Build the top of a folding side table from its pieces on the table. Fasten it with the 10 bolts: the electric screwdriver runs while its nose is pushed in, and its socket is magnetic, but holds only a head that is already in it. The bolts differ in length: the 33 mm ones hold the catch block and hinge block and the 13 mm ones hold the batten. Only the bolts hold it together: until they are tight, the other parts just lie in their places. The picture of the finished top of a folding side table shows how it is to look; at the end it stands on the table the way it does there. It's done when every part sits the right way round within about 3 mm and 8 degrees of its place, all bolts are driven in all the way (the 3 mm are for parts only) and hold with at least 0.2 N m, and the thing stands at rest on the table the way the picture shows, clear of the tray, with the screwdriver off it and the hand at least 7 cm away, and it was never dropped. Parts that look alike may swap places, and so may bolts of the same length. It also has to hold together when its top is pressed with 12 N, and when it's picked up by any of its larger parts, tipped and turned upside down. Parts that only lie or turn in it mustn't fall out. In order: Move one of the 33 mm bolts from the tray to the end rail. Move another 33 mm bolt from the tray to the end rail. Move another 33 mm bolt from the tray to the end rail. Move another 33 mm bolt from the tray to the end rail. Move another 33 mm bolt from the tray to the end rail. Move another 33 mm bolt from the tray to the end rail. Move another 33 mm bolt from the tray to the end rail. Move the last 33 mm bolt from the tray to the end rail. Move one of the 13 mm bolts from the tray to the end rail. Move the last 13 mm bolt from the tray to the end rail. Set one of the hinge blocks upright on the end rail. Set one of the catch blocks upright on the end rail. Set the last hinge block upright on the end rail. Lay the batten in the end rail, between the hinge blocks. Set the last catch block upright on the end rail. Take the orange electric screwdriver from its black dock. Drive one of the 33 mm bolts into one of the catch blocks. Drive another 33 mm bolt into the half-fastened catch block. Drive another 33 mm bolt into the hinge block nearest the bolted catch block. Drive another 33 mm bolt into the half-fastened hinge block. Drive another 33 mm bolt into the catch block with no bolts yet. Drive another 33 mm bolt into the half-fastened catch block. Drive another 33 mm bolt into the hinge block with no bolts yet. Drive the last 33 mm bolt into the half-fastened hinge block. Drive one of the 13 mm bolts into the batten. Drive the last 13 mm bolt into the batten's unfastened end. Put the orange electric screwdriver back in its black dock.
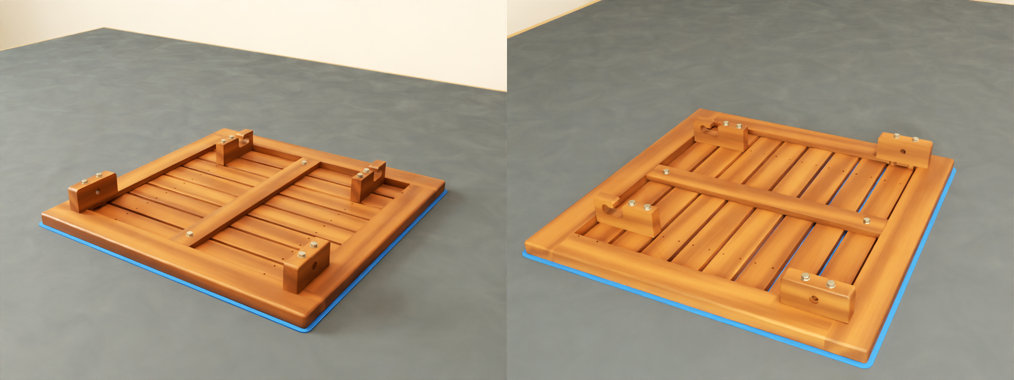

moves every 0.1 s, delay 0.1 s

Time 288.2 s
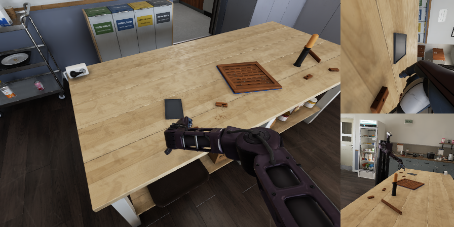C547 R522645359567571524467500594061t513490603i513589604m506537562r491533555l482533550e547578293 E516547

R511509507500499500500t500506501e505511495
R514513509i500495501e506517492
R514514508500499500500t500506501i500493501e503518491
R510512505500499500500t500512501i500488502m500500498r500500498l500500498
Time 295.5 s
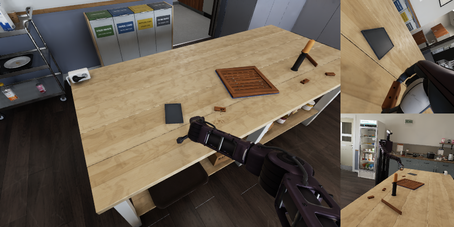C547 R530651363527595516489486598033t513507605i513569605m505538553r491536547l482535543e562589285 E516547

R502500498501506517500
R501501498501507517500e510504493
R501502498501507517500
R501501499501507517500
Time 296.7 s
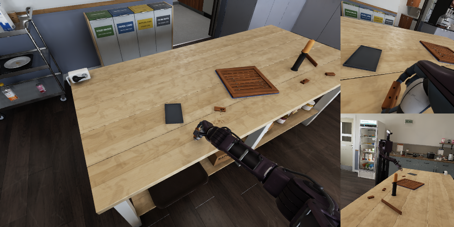C547 R530653362459588522530490595033t513507605i513569605m505538553r491536547l482535543e572599273 E516547

R501503498501506516500
R500503498501506515500e502505493
R500504498501505512500
R499505499501504510500
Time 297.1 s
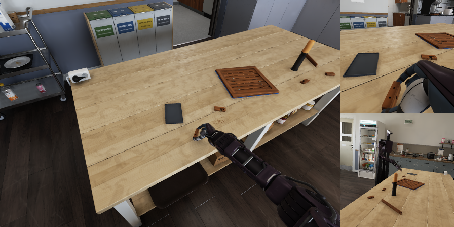C547 R530654361442576528540497592033t513508605i513569605m505538553r491536547l482535543e573602269 E516547

R499508499500503507500
R499512499
R499511499500500501500
Rt500516499
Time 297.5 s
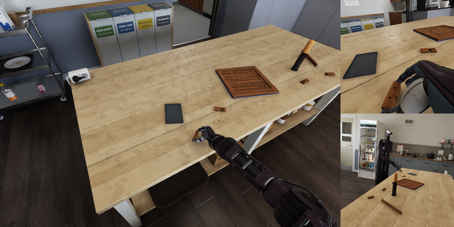C547 R530658361436571530543500590033t513508605i513569605m505538553r491536547l482535543e571604268 E516547

hold
hold
Rt501516498
hold
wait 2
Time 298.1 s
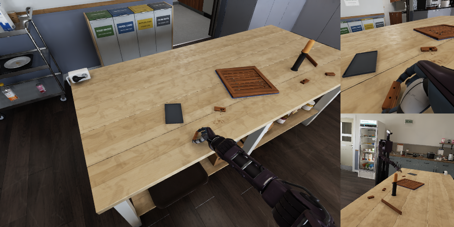C547 R530659361436571530543500590033t512508604i513569605m505538553r491536547l482535543e571604268 E516547

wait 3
R499500500
R499501501501501500500
R498502502502502500500
R498504501501502500500
R499504500
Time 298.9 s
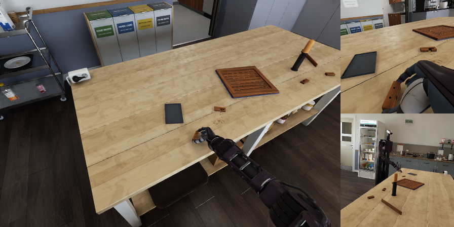C547 R530660361436570532544499590033t512508604i513569605m505538553r491536547l482535543e569605268 E516547

R499503500
R499503500t502516499
hold
R499501500t501513499i501487498
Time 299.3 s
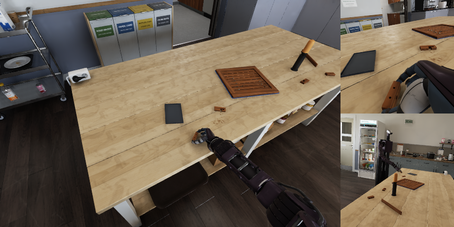C547 R530661362437570532545499589033t512508605i513569605m505538553r491536547l482535543e568606268 E516547

Rt500505500i500495500
R499499499t499499500i500501500
Rt499497500i500503500
Rt499496500i500504500
Rt500497500
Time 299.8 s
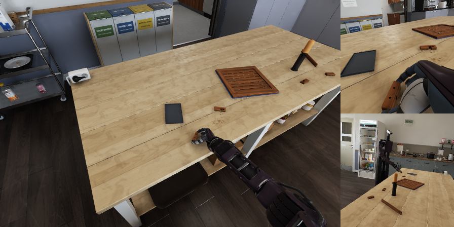C547 R530661362437570532545499589036t512505605i513571605m505538553r491536547l482535543e568606268 E516547

Rt500496500i500506500m500499503r500500501l500500501
Rt500493500i500509500m500500505r500499503l500499503
Rm500500505r501497504l501498504
Rt501496500m500500505r500499505l500499504
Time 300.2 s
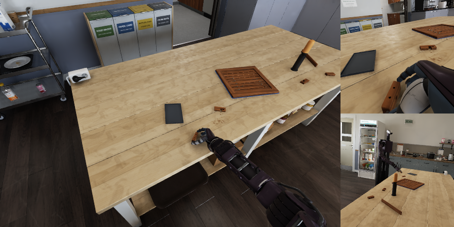C547 R530661362437570532545499589048t512498605i512581606m505537556r491535549l482534545e568606268 E516547

Rm500500504
Rm500499503r500501503l500500503
Rm500500502r500500502
hold
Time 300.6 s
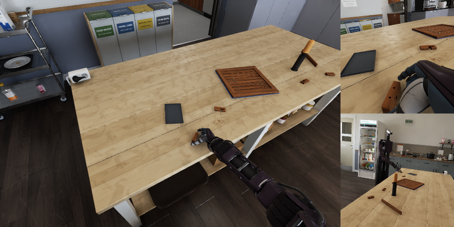C547 R530661362437570532545499589051t513496605i513583605m505536562r492534554l482533549e568606268 E516547

Rm500500501r500500501
Rr500500501
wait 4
R500495499
R501488498
R502483498
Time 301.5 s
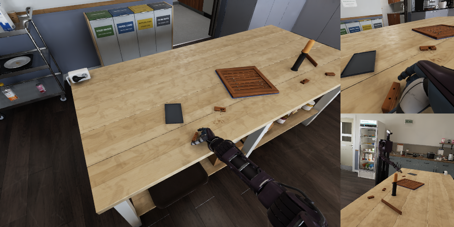C547 R530660361437570532545499589051t513496605i513583605m505537562r492534555l482533550e568606268 E516547

R502481499
R500476499500499499500
R498471497500498498500
R495474494500494496500
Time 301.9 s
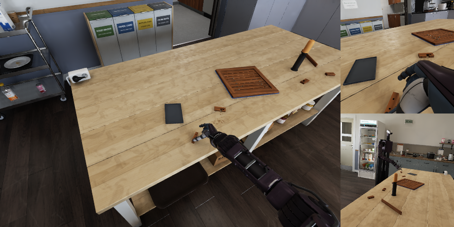C547 R531651361437571532544499590051t513496605i513583605m505537562r492534555l482533550e573604266 E516547

R491482491501489493500
R489488489501485490500
R487492488500484489500
R487493488500485489500
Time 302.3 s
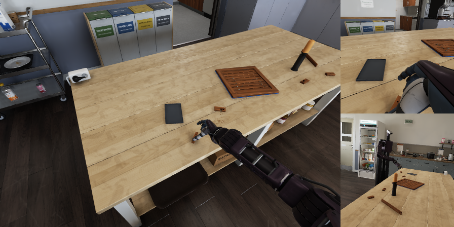C547 R528644357441578522528494596051t513496605i513583605m505537562r492534555l482533550e579599267 E516547

R488492488500485489500e509479510
R488492488500485489500
R488493487500484490500
R488495487500484490500
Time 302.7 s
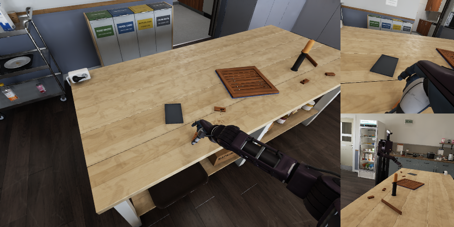C547 R523642351451587511505491599051t513496605i513583605m505537562r492534555l482533550e583591271 E516547

R488496489500484491500
R488497489501483492500
R488497489501483492500
R488498488501483492500
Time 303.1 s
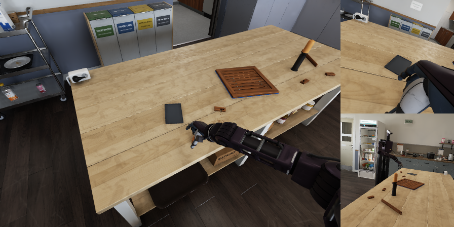C547 R519640346462592501480491597051t513496605i513583605m505537562r492534555l482533550e584583275 E516547

R488499488501483492500e497480512
R489499489501483492500
R489498489501483493500
R489499489501483493500
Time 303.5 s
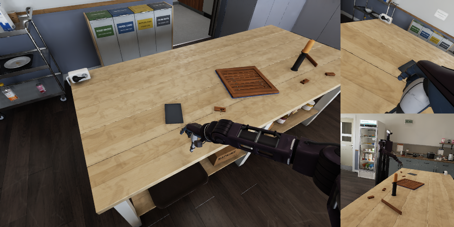C547 R515640342473596494455493589051t513496605i513583605m505537562r492534555l482533550e583576280 E516547

R489499489501483493500
R488499488501483494500
R489499488501483494500
R489499488502482495500
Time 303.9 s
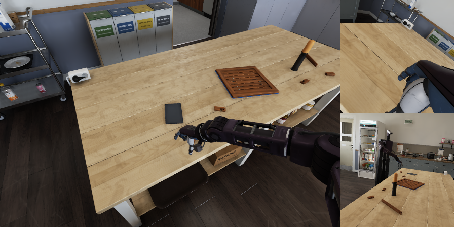C547 R511640337485598491434497575051t513496605i513583605m505537562r492534555l482533550e580570284 E516547

R489499488502482496500
R489499488501482496500
R489500488501482496500e493500505
R490500489502481497500
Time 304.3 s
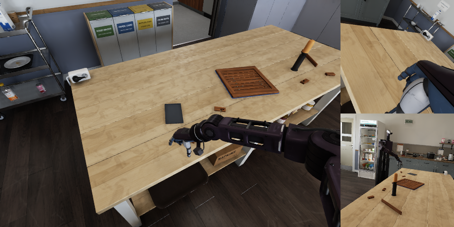C547 R507640332493599490416500555051t513496605i513583605m505537562r492534555l482533550e577570286 E516547

R490499489502481497500
R490499488502482497500
R490501488501482497500
R490501488501482497500
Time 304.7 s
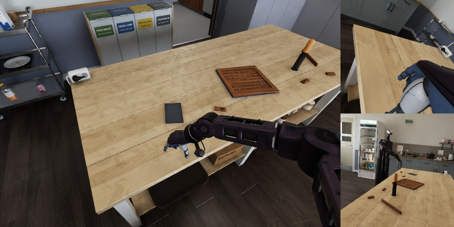C547 R504639327500600492405503530051t513496605i513583605m505537562r492534555l482533550e574570287 E516547

R489502488502482498500t500501500e489502504
R489502489502482499500t500504501i500496501m500500499
R490503489501482500500t500509501i500491501m500500497r500500498l500500498
R490504488501482501500t500511501i500489501l501500498
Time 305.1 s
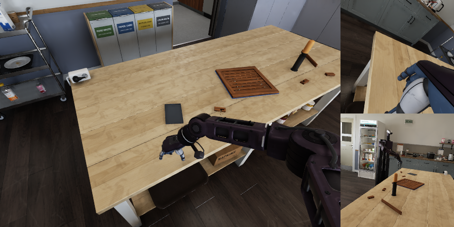C547 R500641323505600495400505503047t513498605i513580606m505537562r492534555l482533550e570572289 E516547

R491504488501481502500t500509501i500491501m500500497r500500498
R491505488501481502500t500493499i500507499m500500502r500500502l500500502
R491505489501482501500m500500503r500500502l500500502
R491505489501482501500
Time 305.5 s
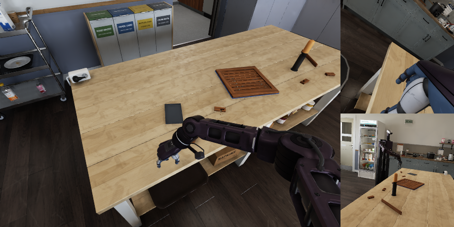C547 R496643318503600498403502476041t513503606i512576607m505536561r492534555l482533549e566577289 E516547

R491505488501482502500t500497499
R491505489501484502500t500502500i500497500e488504503
R492504490501486501500t500508501i500492501m500500498r500500498l500500498
R494503492500488501500t500499500i500501500m500500501r500499500l500500501
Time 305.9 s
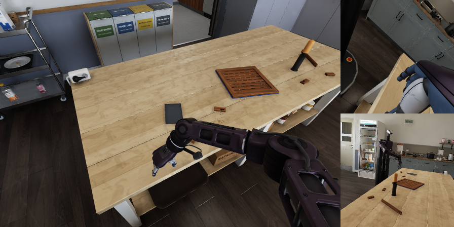C547 R492645314501600500412501452046t513499605i513579606m505537562r492534555l482533550e561580290 E516547

R495503494500491501500m500500501r500500501l500500501
R497502497500495500500t500496499m500500501r500500501l500500501
R498500498500498500500
hold
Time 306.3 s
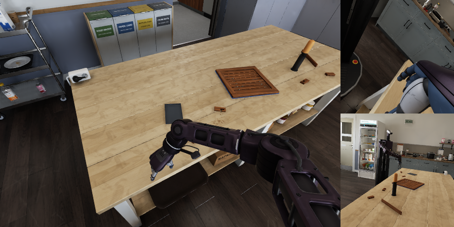C547 R491646312500600500418500443048t513498605i512580606m505537563r492534556l482533550e558581290 E516547

hold
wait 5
B501499501
B504495504
R500500500 B509489510
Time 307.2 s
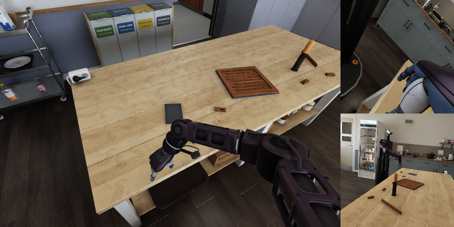C547 R491646312500600500418500443048t513498604i512581606m505537563r492534555l482533550e558581290 E516547

B516482517
B522475523
B527468528
B532462533
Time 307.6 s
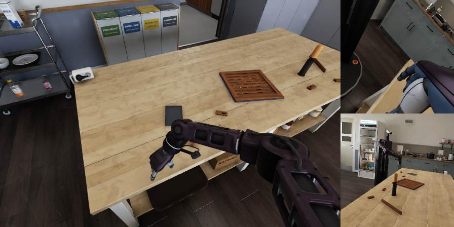C547 R491646312500600500418500443048t513498604i512581606m505537563r492534555l482533550e558581289 E516547

B536459537
B540455542
B544452545
B545450546
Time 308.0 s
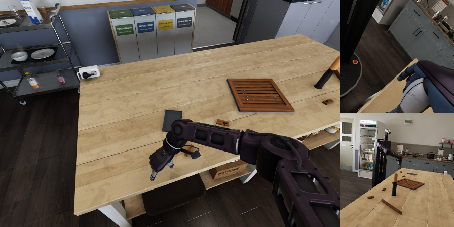C547 R491646312500600500418500443048t513498604i512581606m505537563r492534555l482533550e557581288 E516547

B546449547
B546448547
B546449546
B544451545
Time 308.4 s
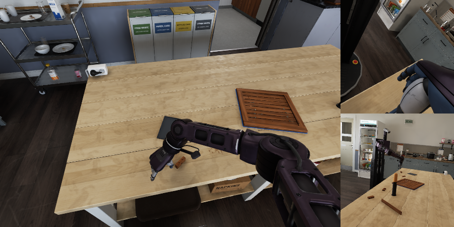C547 R491646312500600500418500443048t513498604i512581606m505537563r492534555l482533550e556581288 E516547

B541454542
B538457539
B533462535
B529467531
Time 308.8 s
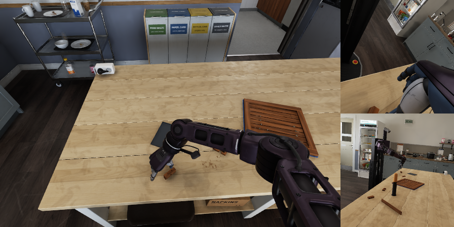C547 R490646312500600500418499443048t513498604i512581606m505537563r492534555l482533550e556581288 E516547

B524473525
B518480518
B512486513
B506493506
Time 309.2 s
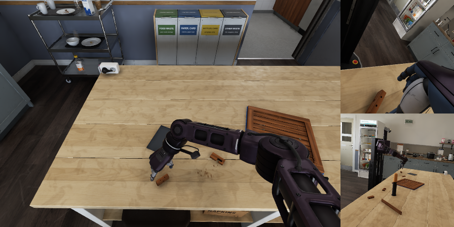C547 R490646312500600500418499443048t513498604i512581606m505537563r492534555l482533550e557581289 E516547

hold
hold
hold
hold
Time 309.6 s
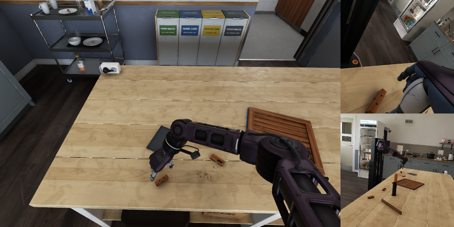C547 R491646312500600500418500443048t513498604i512581606m505537563r492534555l482533550e558581290 E516547

hold
hold
hold
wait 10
R499505499
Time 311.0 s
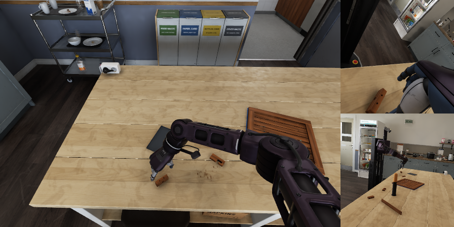C547 R491646312500600500418500443048t513498604i512581606m505537563r492534555l482533550e558581290 E516547

R498516497500501500500
R497523496
R498524497
R499522498500501499500
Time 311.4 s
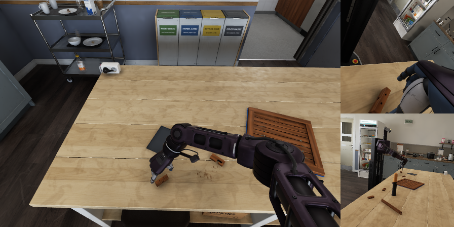C547 R490652311500600499418499443048t513498604i512581606m505537563r492534555l482533550e557584289 E516547

R499517499
R499512499501500500500
R499510499
R499506500
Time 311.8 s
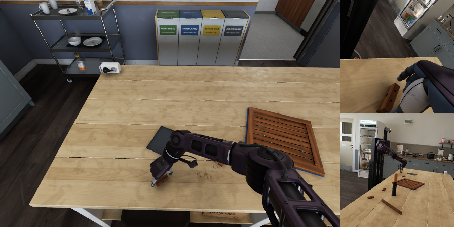C547 R490660311500600500417500444048t513498604i512581606m505537563r492534555l482533550e554589287 E516547

R499502500
hold
Rt500506500i500497500
hold
Ri500497500
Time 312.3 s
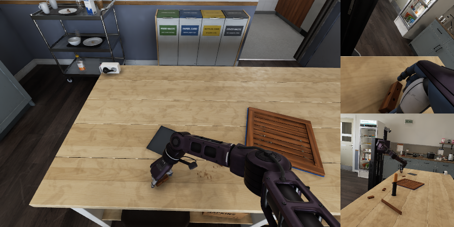C547 R490661311500600500417500444046t513499604i513580606m505537563r492534555l482533550e553590287 E516547

Rt500503500i500497500
hold
Rt500501500i500501500
Rt500505500i500497500m500500499r500500499l500500499
Rt500511500i500491500m500500497r500500498l500500498
Rt501515499i501485500r500500497l501500498
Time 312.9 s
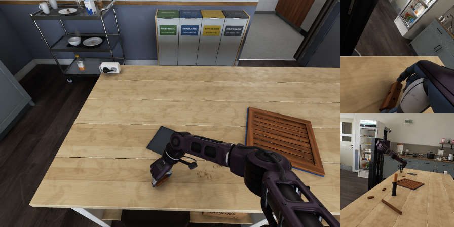C547 R490661311500600500417500444036t513507604i513574606m505537562r492534555l482533550e553590287 E516547

Rt500496500i500501500m500500501r500500501l500500501
Rt499494500i500502499
Rt499494500
Rt500503500i500497500
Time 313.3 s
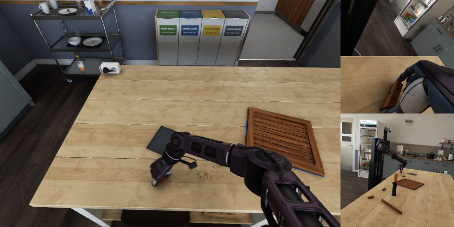C547 R490661311500600500417500444037t513505605i513573605m505537562r492534555l482533550e553590287 E516547

Rt500504500i500494500
Rt500504500
Rt500501500i500498500
Rt501508500i501493500m500500499r500500499l500500499
Rt501514499i501487499m500500497r500500497l501500498
Rt501516499i501485499
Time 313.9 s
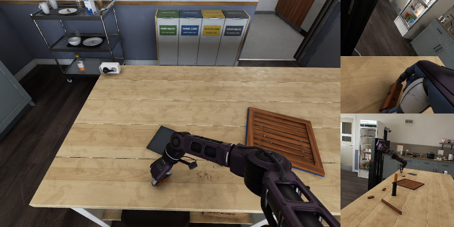C547 R490661311500600500417500444034t513507605i513570605m505537562r492534555l482533550e553590287 E516547

Rt501516498i501484498m500500497r500500498l501500498
Rt500517498m500500497r500500498l500500498
Rr500500498
Rm500500497r500500498l500500498
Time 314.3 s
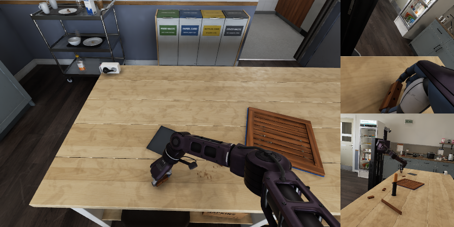C547 R490661311500600500417500444032t512508605i513570605m505537557r492534551l482533547e553590287 E516547

Rt501516498r500500498
Rm500500498r500500498l500501498
Rm500500498r500501498
Rl500501498
R499498499m500501498r500501499
R499495499r500501499l500501499
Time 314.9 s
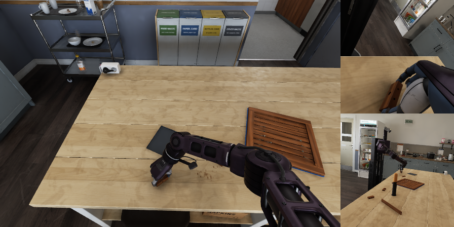C547 R490661311500600500417500444032t512508604i513570605m505537554r492534549l482534544e553590287 E516547

R500494500
R500493500
R500489500r499501499e504491504
R500483500
